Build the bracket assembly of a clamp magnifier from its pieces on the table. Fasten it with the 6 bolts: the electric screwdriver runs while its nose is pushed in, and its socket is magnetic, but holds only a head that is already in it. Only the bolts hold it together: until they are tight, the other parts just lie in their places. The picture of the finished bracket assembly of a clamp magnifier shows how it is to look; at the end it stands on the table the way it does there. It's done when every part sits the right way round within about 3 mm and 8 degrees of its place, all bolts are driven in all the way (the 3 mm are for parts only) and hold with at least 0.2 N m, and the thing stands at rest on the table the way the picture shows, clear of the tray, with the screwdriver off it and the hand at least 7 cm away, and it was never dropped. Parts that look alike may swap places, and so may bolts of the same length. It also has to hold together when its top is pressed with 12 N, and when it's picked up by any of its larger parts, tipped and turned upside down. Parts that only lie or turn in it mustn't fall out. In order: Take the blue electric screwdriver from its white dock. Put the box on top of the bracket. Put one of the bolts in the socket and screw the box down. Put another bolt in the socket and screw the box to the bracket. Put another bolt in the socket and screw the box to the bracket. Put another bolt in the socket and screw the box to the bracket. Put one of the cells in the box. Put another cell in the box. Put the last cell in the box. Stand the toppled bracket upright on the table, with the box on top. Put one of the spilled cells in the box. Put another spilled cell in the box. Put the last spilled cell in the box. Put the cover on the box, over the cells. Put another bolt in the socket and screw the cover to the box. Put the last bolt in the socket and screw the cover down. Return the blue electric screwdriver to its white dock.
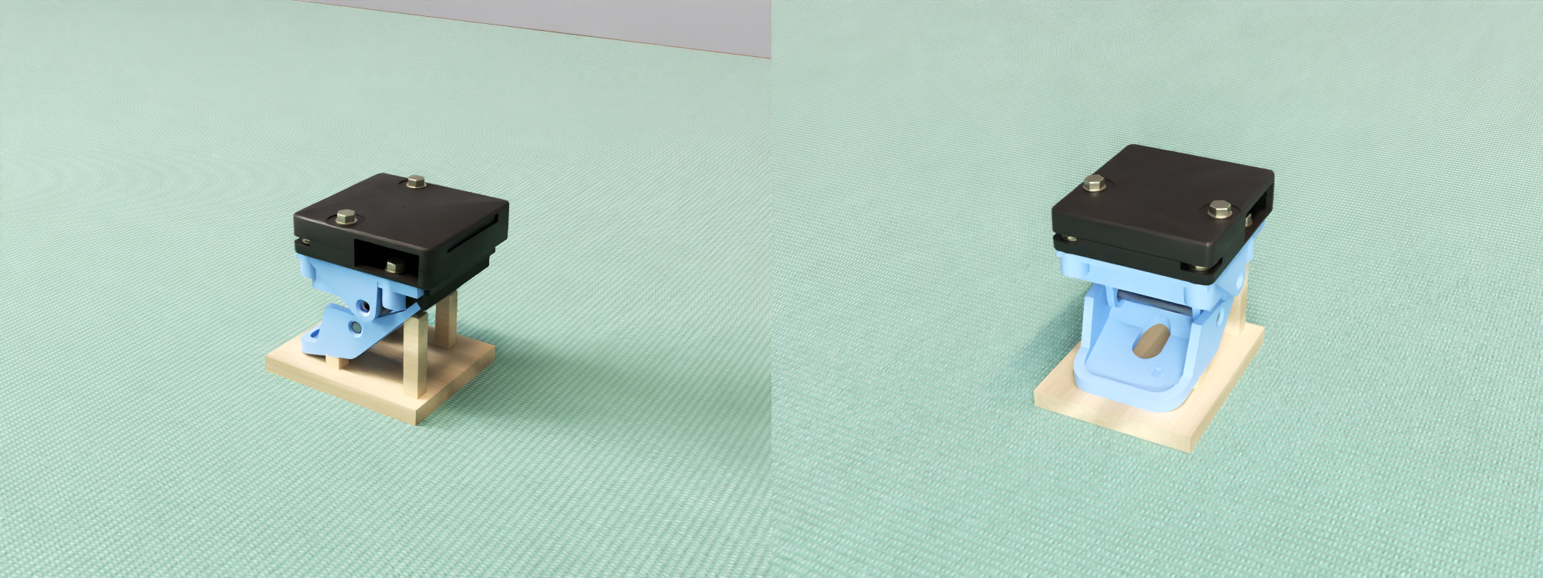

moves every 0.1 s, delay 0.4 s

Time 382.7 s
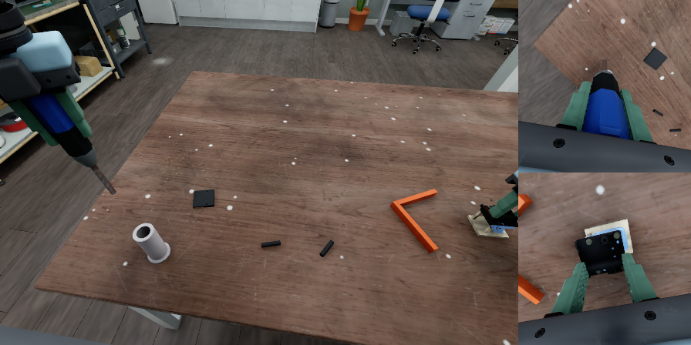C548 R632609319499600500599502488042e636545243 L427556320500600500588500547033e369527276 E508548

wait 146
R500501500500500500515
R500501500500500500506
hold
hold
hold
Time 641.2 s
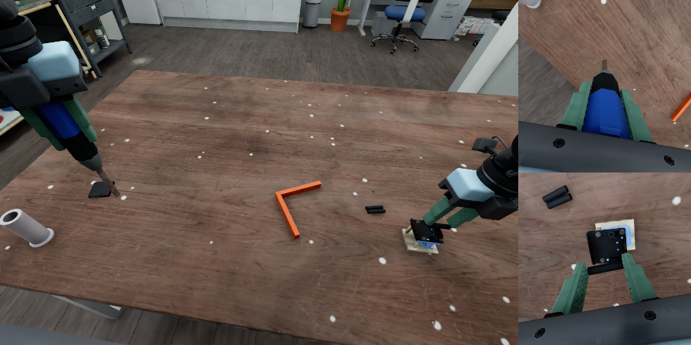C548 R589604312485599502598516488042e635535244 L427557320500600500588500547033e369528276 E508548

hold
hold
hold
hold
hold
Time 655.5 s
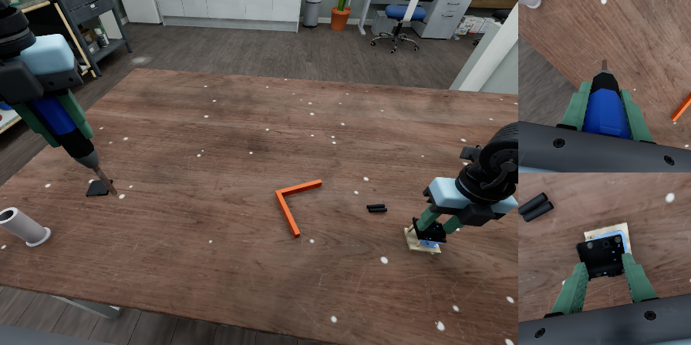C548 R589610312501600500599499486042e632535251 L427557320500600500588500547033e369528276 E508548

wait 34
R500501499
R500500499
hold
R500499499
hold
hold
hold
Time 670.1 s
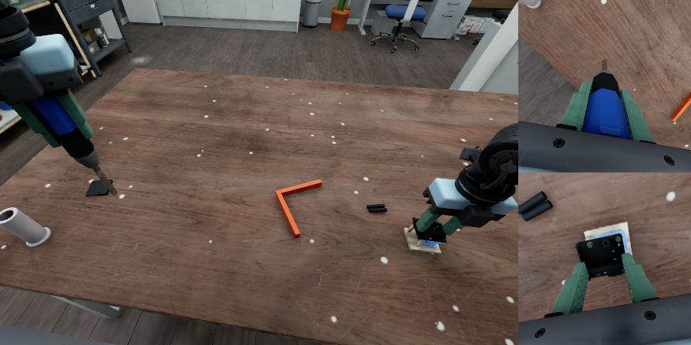C548 R589610312500600500599500486042e632535251 L427557320500600500588500547033e369528276 E508548

R500497500501501506500
R500497500501501506500
R501498500501500505500
R500499500501500505500
R500501500
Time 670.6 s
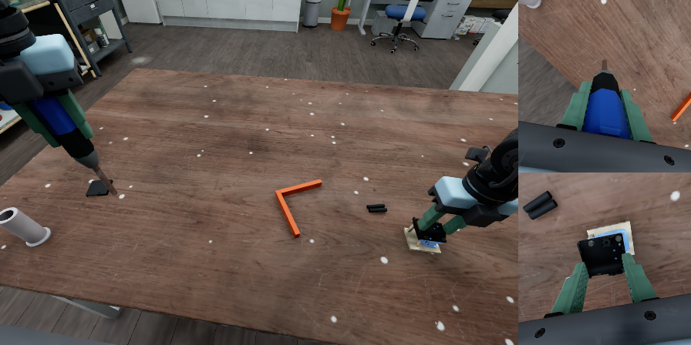C548 R589609312491600501599509486042e634536247 L427557320500600500588500547033e369528276 E508548

R500502500
R500502500
R501502500
R501501500500500499500
R502501500499500498500
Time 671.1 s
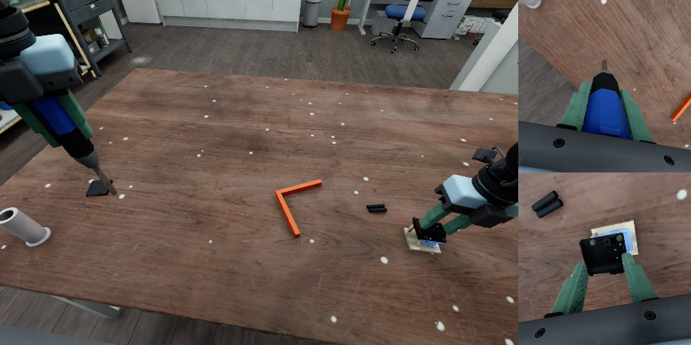C548 R589609312485599502598515486042e635537245 L427557320500600500588500547033e369528276 E508548

R501501500499500497500
R500501500499500495500
R500501500499500494500
R500501500499500494500e496494507
R500501499499500494500
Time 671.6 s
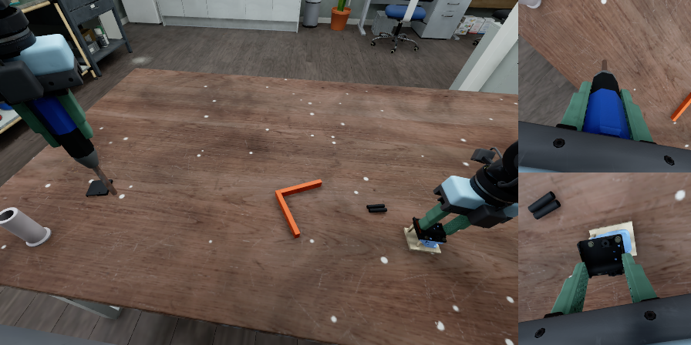C548 R590609312487599502598513485042e634537246 L427557320500600500588500547033e369528276 E508548

R499502499500500495500
R499502499500500496500
R500501500
hold
R500501500
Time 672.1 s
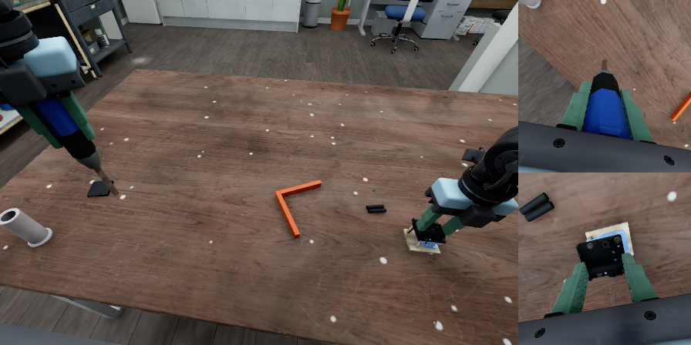C548 R590611312498600500599502485042e632536250 L427558320500600500588500547033e369528276 E508548

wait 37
R500501500500500500515
R500501500500500500506
hold
hold
hold
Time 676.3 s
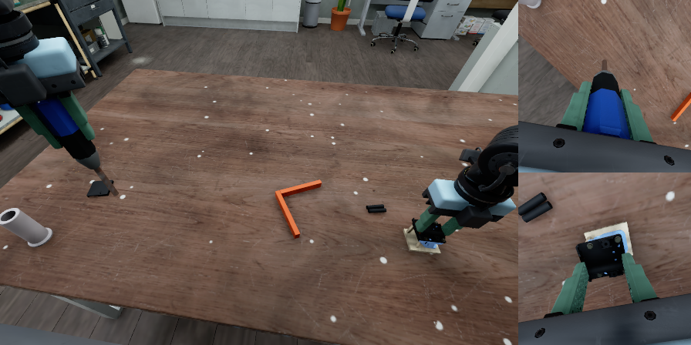C548 R590611312500600500599500485046e632536251 L427558320500600500588500547032e369528276 E508548

hold
R500499500
R500496500
R499491502500499500511
R495486509500497500500
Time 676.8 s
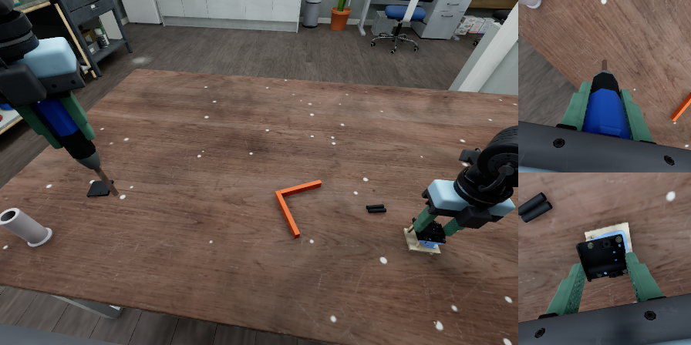C548 R590611312500600500599500485050e632536251 L427558320500600500588500547032e369528276 E508548

R488483517500495500500
R481489528500492500500
R476498536500490499500
R474505538500489500500e470500538
R476511536500489500500
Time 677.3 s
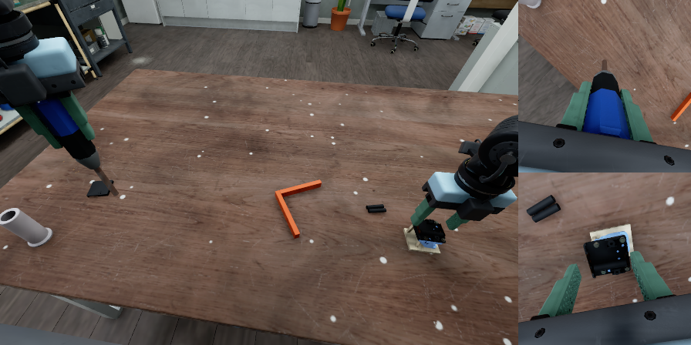C548 R587606316500600500599500490061e630534254 L427557320500600500588500547032e369528276 E508548

R482522528500492500500
R488531519501495500500
R494529509
R498517503501499500500
R500507500
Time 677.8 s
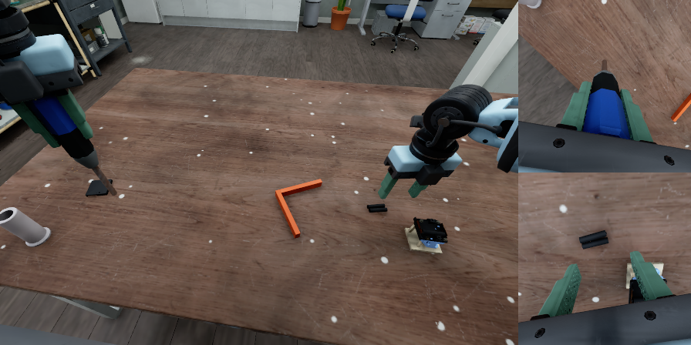C548 R575609334500600499600500508061e615535272 L427556320500600500588500547032e369527276 E508548

hold
hold
hold
hold
hold
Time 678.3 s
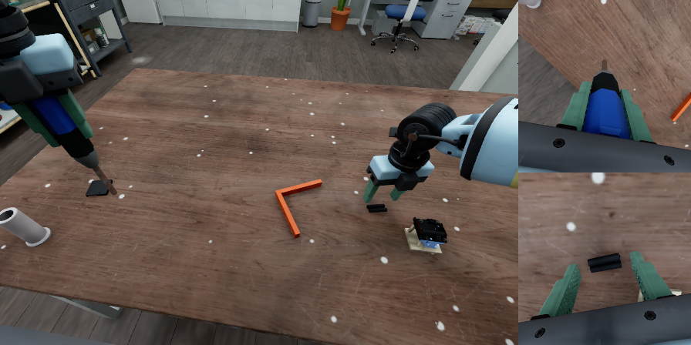C548 R573618337501600500599499511061e612540274 L427556320500600500588500547032e369528276 E508548

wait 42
R500502500
R499506500
R499510500
R499512500
R499510500
R500506500
R500503500
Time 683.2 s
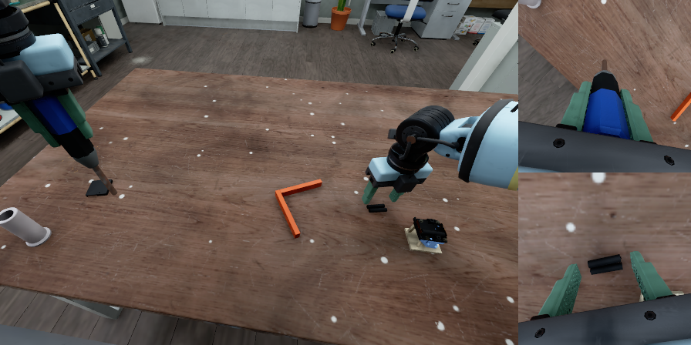C548 R573620337501600500599499511061e611541275 L427557320500600500588500547032e369528276 E508548

hold
hold
R500500500500500500460
R500500500500500500460
R500500500500500500460
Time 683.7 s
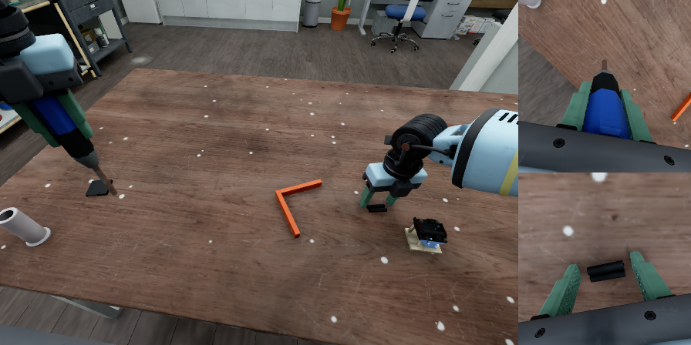C548 R572623337501600500599499511061e611543275 L427556320500600500588500547032e369528276 E508548

R500500499500500500460
R501500499500500500490
R501500500500500500490
R500500500500500500490
hold
hold
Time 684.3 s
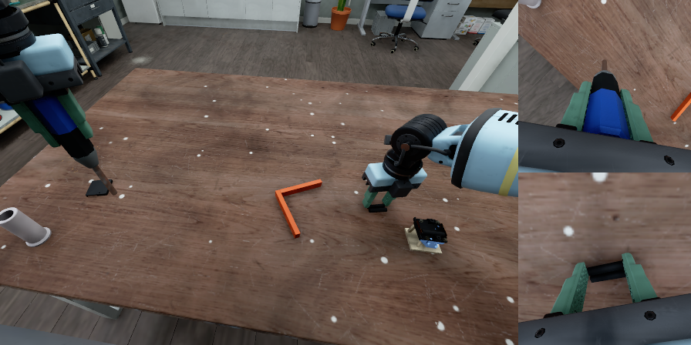C548 R572623337501600500599499511042e611543275 L427557320500600500588500547032e369528276 E508548

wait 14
R500498500
R500494500
R501486499
R502478498
R504468496499501500500
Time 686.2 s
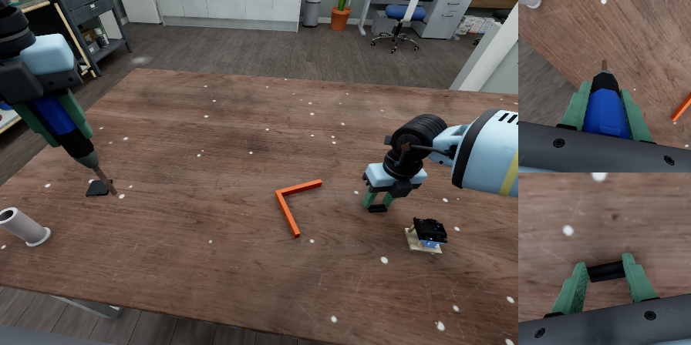C548 R572623337501600500599499511042e611543275 L427557320500600500588500547032e369528276 E508548

R507459492499502500500e510477490
R512462484500505500500
R518474474500508500500
R523487467499509500500
R526495463499510499500
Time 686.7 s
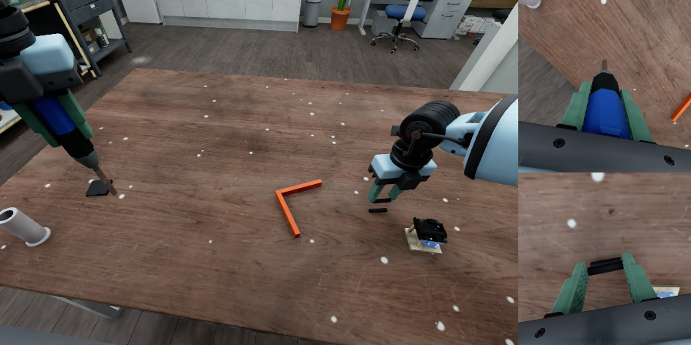C548 R574611335501600500600499510042e614535272 L427557320500600500588500547032e369528276 E508548

R525500467499510494500
R521504474498508487500
R513507484498504487500
R505510493
R501509498
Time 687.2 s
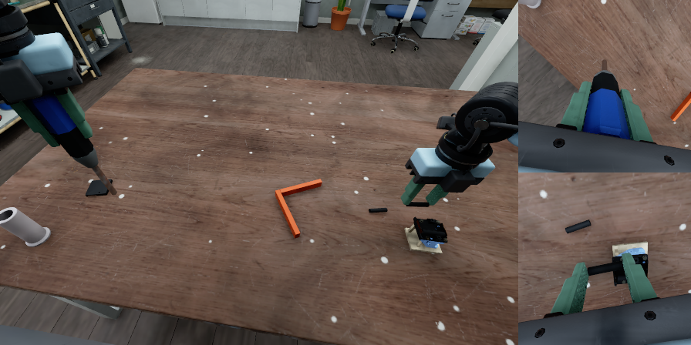C548 R585601319502600500600498494042e627531256 L427556320500600500588500547032e369527276 E508548

hold
hold
hold
hold
hold
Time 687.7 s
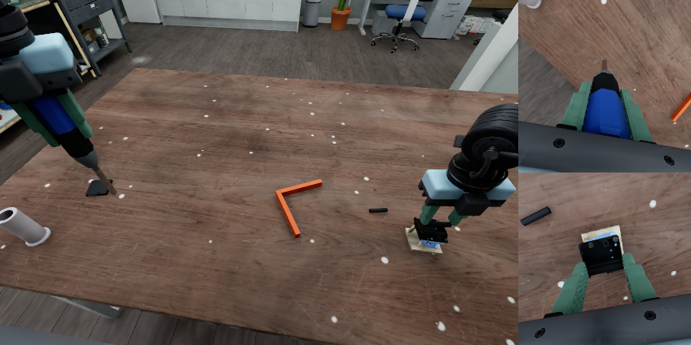C548 R590605313515599497598484489042e628532256 L427556320500600500588500547032e369527276 E508548

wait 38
R500501500
R500503501501501499500
R501505501
R501505501500501500500e499498502
R501505501
R500504501
R500504499500501500500
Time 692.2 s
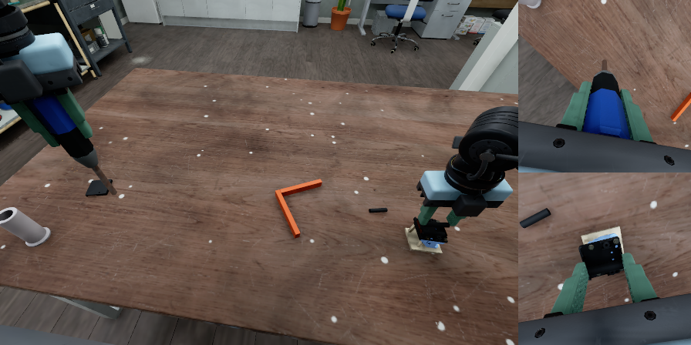C548 R590606314516599498598484487042e627532257 L427556320500600500588500547032e369527276 E508548

R500503499
hold
R500502500
hold
R499501500500500501500
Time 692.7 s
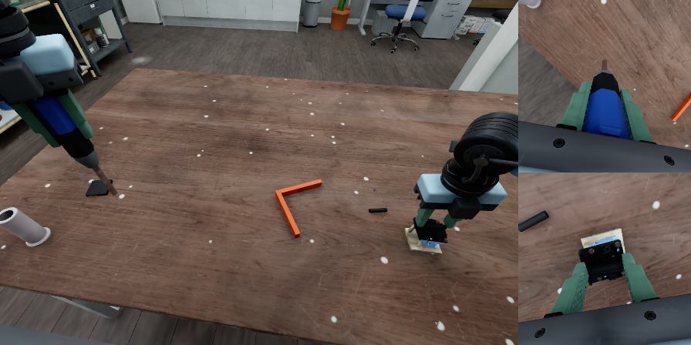C548 R590609314516599498598484486042e627532257 L427557320500600500588500547032e369528276 E508548

R499501501501500503500
R500502501501500505500
R500502500501500506500
R500502500501500506500
R500502500501500506500
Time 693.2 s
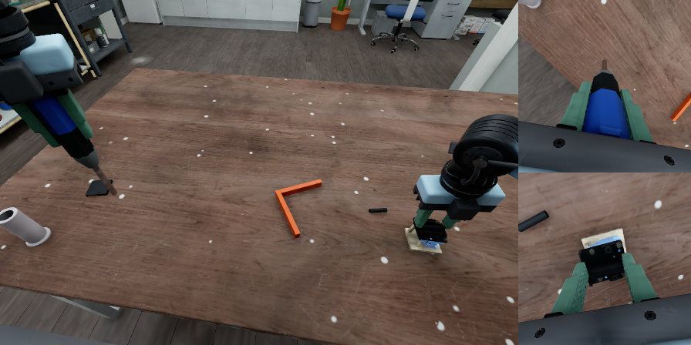C548 R589609314514599498598486486042e627533257 L427557320500600500588500547032e369528276 E508548

R501502500501500505500
R501502500501500504500
R500502499
R500502499500500501500
hold
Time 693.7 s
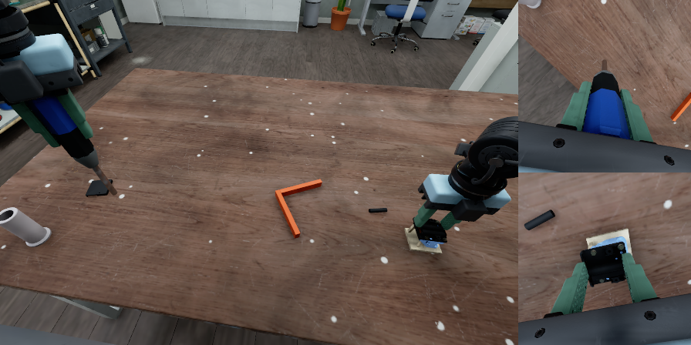C548 R590610314503600500599497486042e630535253 L427557320500600500588500547032e369528276 E508548

hold
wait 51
R500502500500500500515
R500502500500500500506
hold
hold
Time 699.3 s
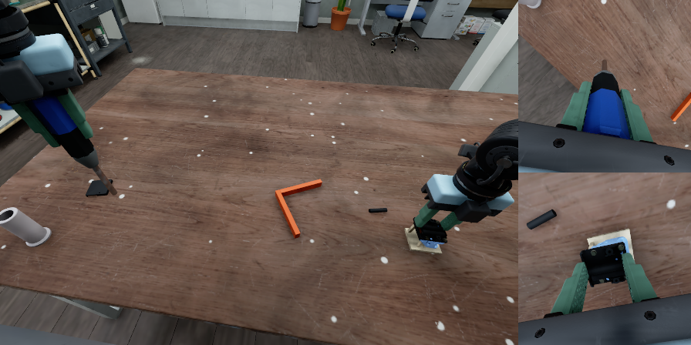C548 R590610314500600500599500486042e631535252 L427556320500600500588500547032e369528276 E508548

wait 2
R499500500
R499497500
R498492501500499500512
R494486506500497500500
R488485513500495500500
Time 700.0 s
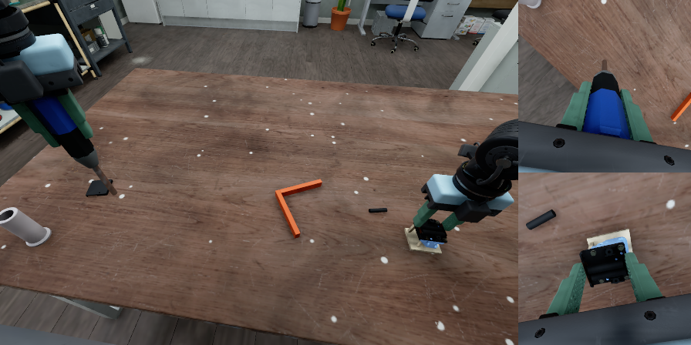C548 R590610314501600500599499486048e631535252 L427556320500600500588500547032e369528276 E508548

R478491524500492500500
R472499530500490500500
R471509531500490500500e472501534
R475517527500492500500 Le500500500
R483526518500494500500e481511521
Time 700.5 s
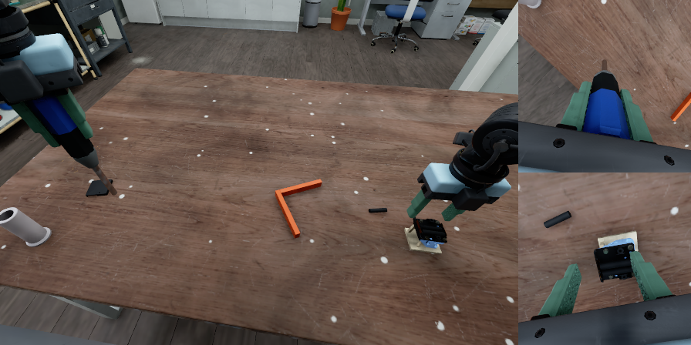C548 R584604320500600500600500493060e627533258 L427556320500600500588500547032e369528276 E508548

R491531508500496500500
R497519505
R500512501
hold
hold
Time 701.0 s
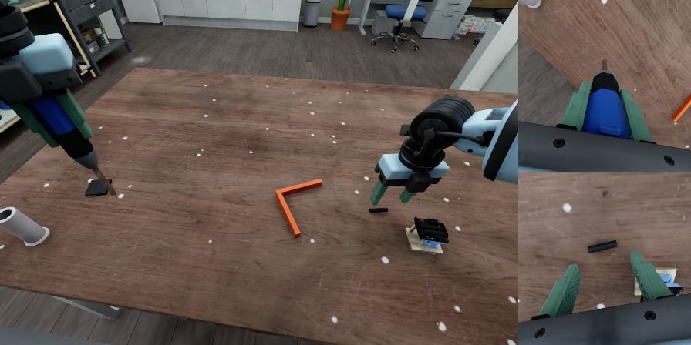C548 R573613332501600500600499507060e615536271 L427555319500600500588500547032e369527276 E508548

R500500500
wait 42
R500502500
R501505500
R501509500
R500511500
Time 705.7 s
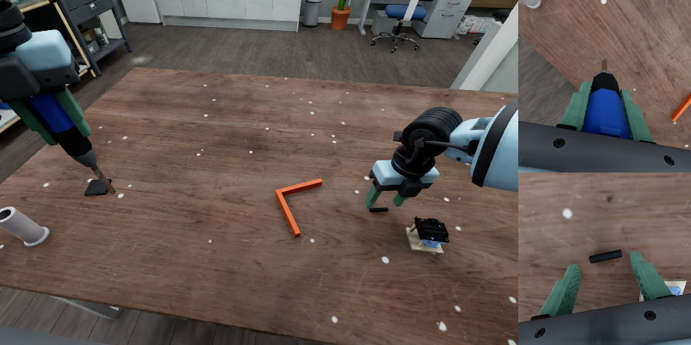C548 R572617332500600500600500507060e614538272 L427555320500600500588500547032e369527276 E508548

R500510500
R500507500
hold
R500501500
R500500500500499500460
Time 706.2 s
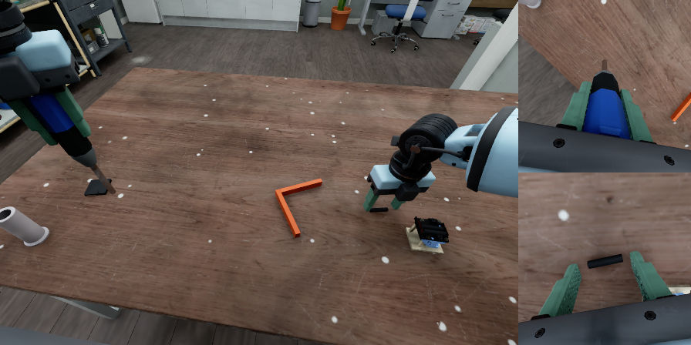C548 R573621332500600500600500507060e614540272 L427555319500600500588500547032e369527276 E508548

R500500500500499500460
R500500500500500500460
R500500500500500500460
R500500500500500500490
R500500500500500500490
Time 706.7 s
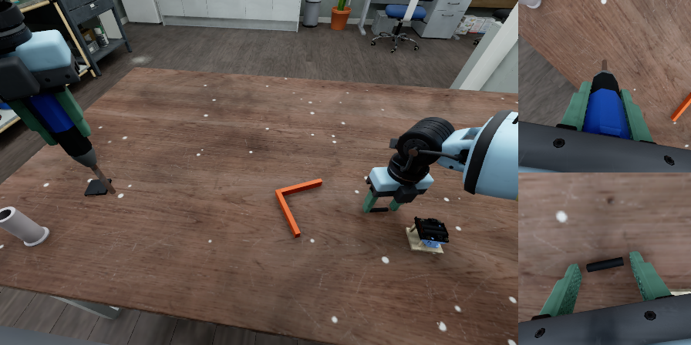C548 R573622332500600500600500508044e614541273 L427555320500600500588500547032e369527276 E508548

R500500500500500500490
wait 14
R500499499
R500495499
R501489500
R503477499500501500500
R505467496500502500500
R509459492500503500500
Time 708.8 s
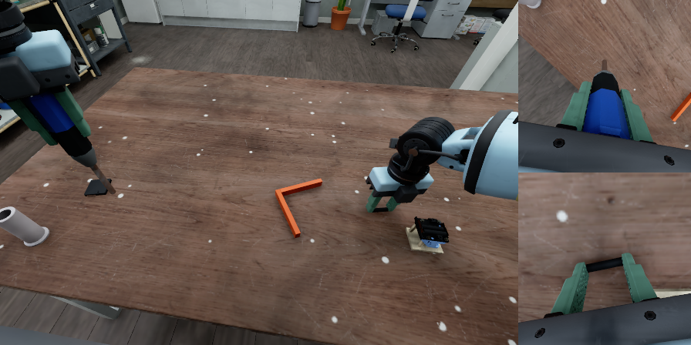C548 R573621332501600500600499508042e614540272 L427555320500600500588500547032e369527276 E508548

R514458488500505500500
R524472478499509500500e522485474
R533491469499511502500
R531501469500511509500
R523505475501509515500
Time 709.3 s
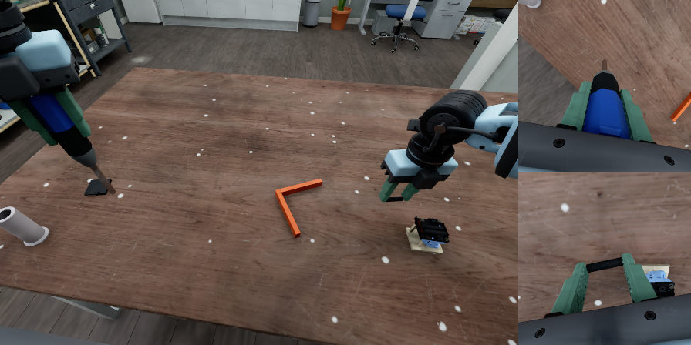C548 R577603329501600501600499503042e619532266 L427555320500600500588500547032e369527276 E508548

R513508486501505511500
R504511495
R500507500
R500503501500500500500
hold
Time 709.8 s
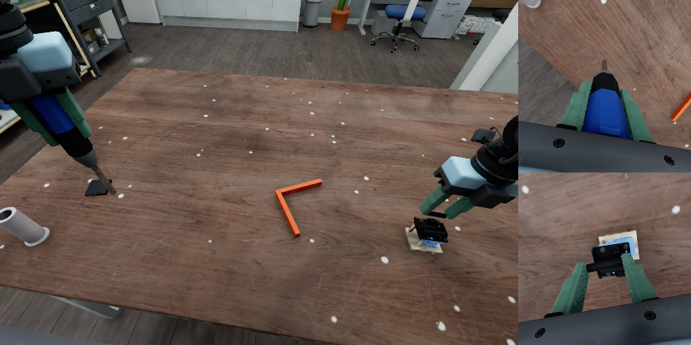C548 R590603316485599502598515486042e633535248 L427556320500600500588500547032e369527276 E508548

hold
hold
hold
hold
hold
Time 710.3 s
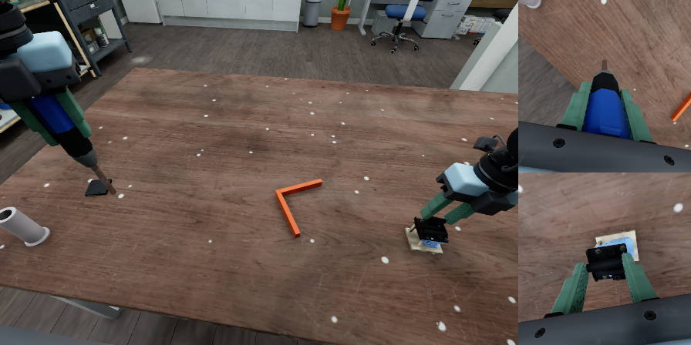C548 R590605316485599502598515486042e633536248 L427556320500600500588500547032e369527276 E508548

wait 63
R500501499
R500502499
R500503499
R500504499500501500500
R499504498
R499504498
R500503499
R501502500
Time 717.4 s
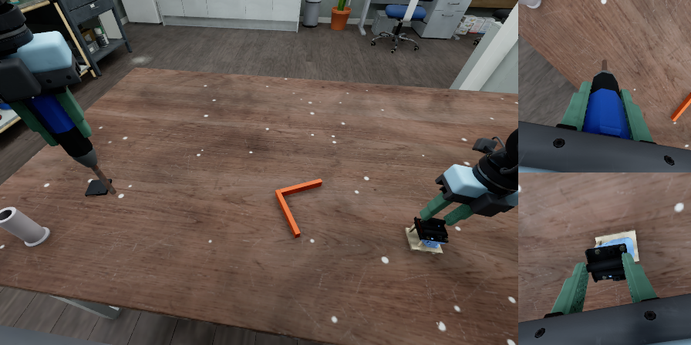C548 R590606315485599502598515486042e633536247 L427556320500600500588500547032e369527276 E508548

R501502500
hold
R501501499
R502501499500500499500
R501501499500500497500
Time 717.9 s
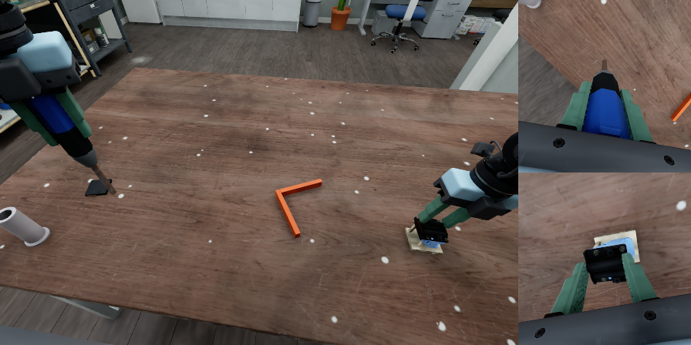C548 R590608315485599502598515485042e633537247 L427556320500600500588500547032e369527276 E508548

R500501500499500495500
R500501500499500494500
R500501500499500494500e496494507
R500501499499500495500
R500501499499500495500
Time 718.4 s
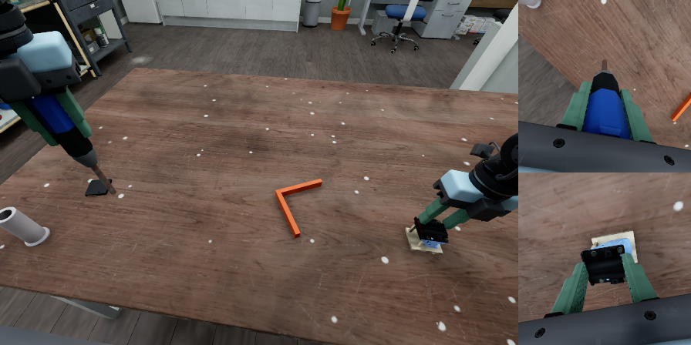C548 R590608315489599502598511485042e633536248 L427556320500600500588500547032e369527276 E508548

R500501500499500496500
R500502500499500497500
hold
hold
hold
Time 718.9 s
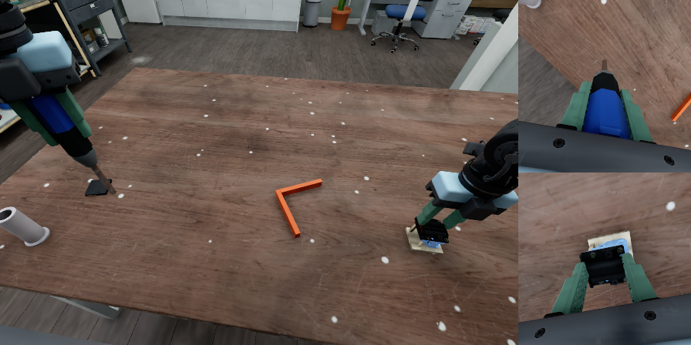C548 R590609315499600500599501485042e631534252 L427556320500600500588500547032e369527276 E508548

hold
hold
hold
hold
hold
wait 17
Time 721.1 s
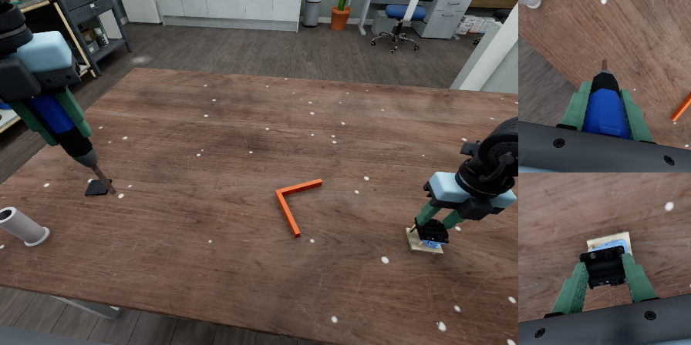C548 R590609315500600500599500485042e631534252 L427556320500600500588500547032e369527276 E508548

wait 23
R500500500500500500514
R500500500500500500506
hold
hold
hold
hold
R500499500
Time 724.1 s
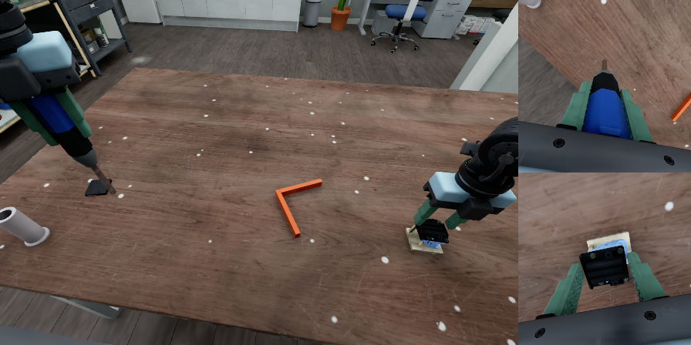C548 R590609315500600500599500485048e631534252 L427556320500600500588500547032e369527276 E508548

R500497500
R500494500
R500492499
R500493499
hold
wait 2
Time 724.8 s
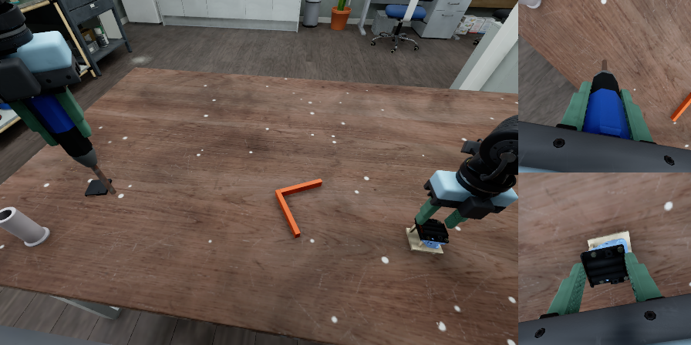C548 R590607315500600500599500485048e631534252 L427556320500600500588500547032e369527276 E508548

hold
R500500500
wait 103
R500497500
R500492500
R492490503500494500528
R477492508500485500500
R463497513500477500500e482494527
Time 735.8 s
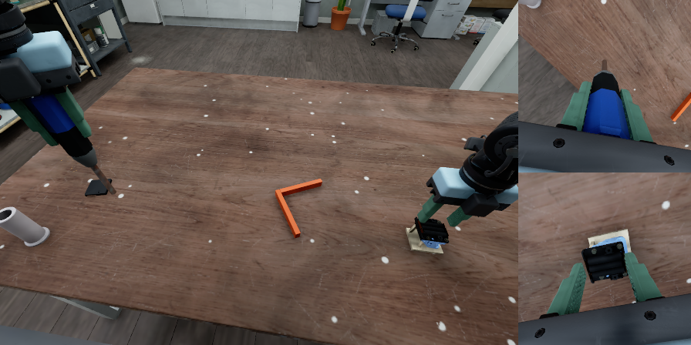C548 R590606315500600500599500485048e631533252 L427556320500600500588500547032e369527276 E508548

R455502516500472500500
R452503518500470500500
R451501517500469500500
R452499517501469500500
R453498518501469500500e465499529
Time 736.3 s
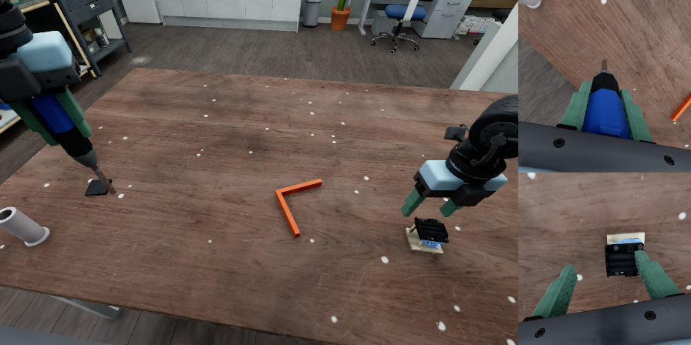C548 R579603319500600500599500511076e624531262 L427556320500600500588500547032e369527276 E508548

R452498519500469500500 Le500501500
R451499518500469501500e461501526
R452503515500469501500
R451497518502469501500
R452506515500470500500
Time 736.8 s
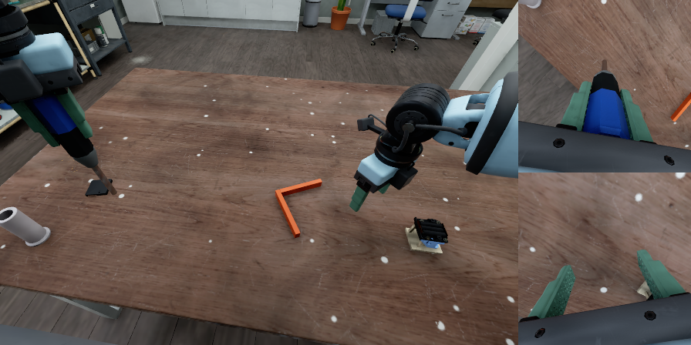C548 R552604329501600500576499565076e605534279 L427557320500600500588500547032e369529276 E508548

R454510516500470500500
R457516515500471500500
R461524513501474500500
R468525512501479500500
R478519509501486500500
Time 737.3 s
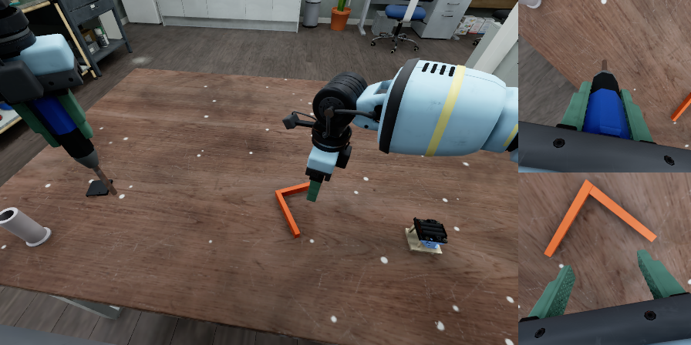C548 R525605338500600500528500596076e581537290 L427557320500600500588500547032e369528276 E508548

R488511506501492500500
R496505502
hold
hold
hold
